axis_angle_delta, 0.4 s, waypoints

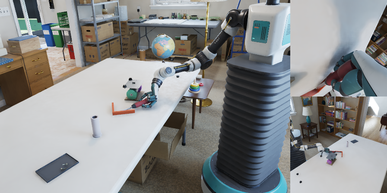R 560 -408 35, 94 -20 -27, 0 80 -59, 22, tips 16 30 124, 24 66 125, 7 68 125, -10 43 56, -22 42 51. Base. Camera 1286 648 682, -52 -74 -43, -80 59 -4

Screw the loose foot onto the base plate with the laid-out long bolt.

position: 0.5 -0.1 0.1; rotation: 0.58 -0.04 0.81 0.1; gripper: 0.7; thumb: 0.0 1.8 -0.6; index: -0.2 -0.9 -0.3; middle: -0.1 -1.2 -0.5; ring: 0.0 0.0 0.0; little: 0.0 0.0 0.0
base: 0.0 0.0 0.0
